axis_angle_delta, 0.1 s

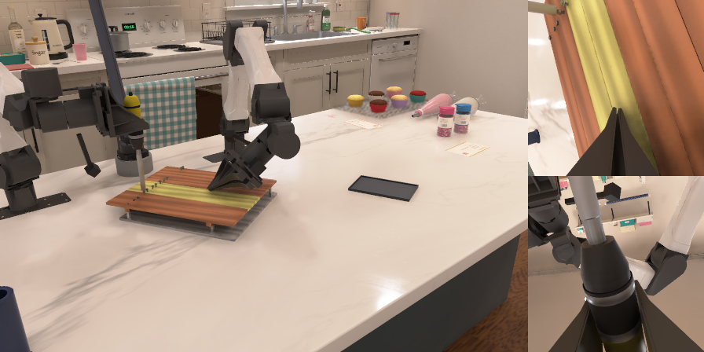R 261 -66 959, 17 99 2, -99 17 0, 32. L 353 45 814, -20 -76 -62, 16 60 -79, 2. Camera 1176 -420 1209, -75 55 -37, 60 80 -3

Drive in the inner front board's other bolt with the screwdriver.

right position: 0.0 0.0 -0.3; rotation: 0.97 -0.20 0.11 0.3; gripper: 2.2
left position: 0.0 0.0 0.0; rotation: 0.99 -0.02 -0.16 0.1
